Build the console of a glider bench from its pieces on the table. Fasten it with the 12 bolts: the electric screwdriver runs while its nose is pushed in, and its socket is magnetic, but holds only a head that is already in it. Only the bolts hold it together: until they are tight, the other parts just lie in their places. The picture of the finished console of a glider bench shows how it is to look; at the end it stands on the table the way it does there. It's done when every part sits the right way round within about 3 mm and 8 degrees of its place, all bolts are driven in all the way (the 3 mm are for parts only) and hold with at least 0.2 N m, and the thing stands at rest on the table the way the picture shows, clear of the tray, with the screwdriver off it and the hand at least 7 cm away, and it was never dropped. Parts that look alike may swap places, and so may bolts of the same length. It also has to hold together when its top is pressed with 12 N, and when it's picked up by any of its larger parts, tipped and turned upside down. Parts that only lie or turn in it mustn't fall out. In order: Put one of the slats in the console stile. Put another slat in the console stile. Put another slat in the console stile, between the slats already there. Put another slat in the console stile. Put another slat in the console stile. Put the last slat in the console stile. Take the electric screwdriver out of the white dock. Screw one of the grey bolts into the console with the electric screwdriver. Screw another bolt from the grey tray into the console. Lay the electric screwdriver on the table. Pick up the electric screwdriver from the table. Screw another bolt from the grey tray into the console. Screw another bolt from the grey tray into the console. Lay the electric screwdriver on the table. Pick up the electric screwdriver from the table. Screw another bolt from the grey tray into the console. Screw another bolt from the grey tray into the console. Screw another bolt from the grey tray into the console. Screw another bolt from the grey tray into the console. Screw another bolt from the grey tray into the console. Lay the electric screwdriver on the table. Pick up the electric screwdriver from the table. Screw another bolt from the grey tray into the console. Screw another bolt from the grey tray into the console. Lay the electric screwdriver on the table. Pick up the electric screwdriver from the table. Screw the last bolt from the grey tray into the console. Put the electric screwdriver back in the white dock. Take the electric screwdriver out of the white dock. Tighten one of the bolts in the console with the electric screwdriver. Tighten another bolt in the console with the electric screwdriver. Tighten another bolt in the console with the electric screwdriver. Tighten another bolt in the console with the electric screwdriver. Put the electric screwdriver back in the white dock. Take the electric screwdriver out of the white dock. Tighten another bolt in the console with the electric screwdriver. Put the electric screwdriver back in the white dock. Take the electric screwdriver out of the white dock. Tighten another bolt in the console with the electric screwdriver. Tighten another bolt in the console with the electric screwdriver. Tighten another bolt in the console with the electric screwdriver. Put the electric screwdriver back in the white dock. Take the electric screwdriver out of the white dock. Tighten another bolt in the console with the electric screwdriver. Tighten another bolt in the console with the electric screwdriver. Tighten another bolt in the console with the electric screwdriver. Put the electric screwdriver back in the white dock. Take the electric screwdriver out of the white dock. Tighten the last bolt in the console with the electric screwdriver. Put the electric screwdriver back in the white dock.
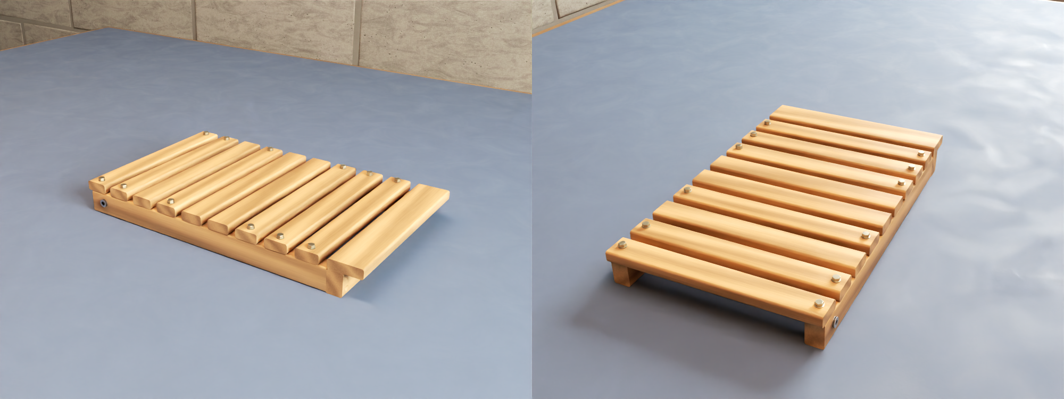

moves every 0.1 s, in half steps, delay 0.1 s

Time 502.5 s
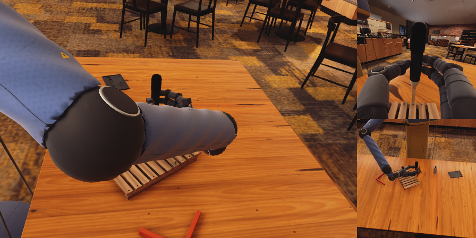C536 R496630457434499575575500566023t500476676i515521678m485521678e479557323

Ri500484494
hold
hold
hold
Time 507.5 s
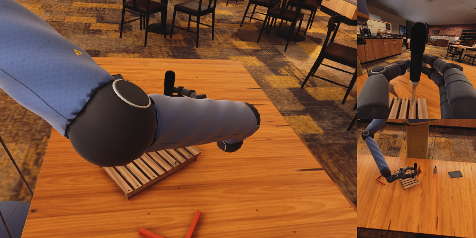C536 R507625457434500575575500566023t500476676i515521678m485521678e483559332

hold
hold
hold
hold
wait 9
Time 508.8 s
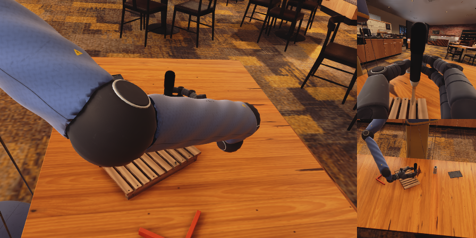C536 R507625457434500575575500566023t500476676i515521678m485521678e483559332

hold
hold
hold
hold
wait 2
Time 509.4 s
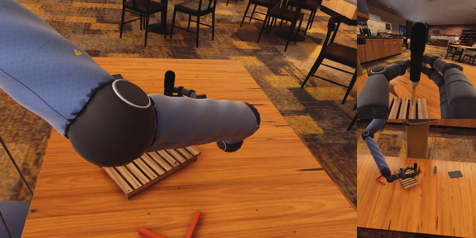C536 R507625457434500575575500566023t500476676i515521678m485521678e483559332

hold
hold
hold
hold
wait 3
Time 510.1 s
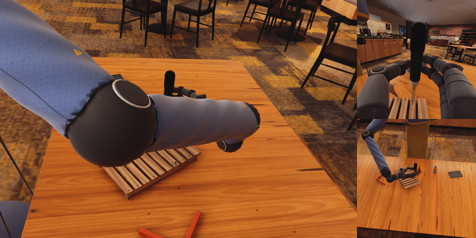C536 R507625457434500575575500566023t500476676i515521678m485521678e483559332

hold
hold
hold
hold
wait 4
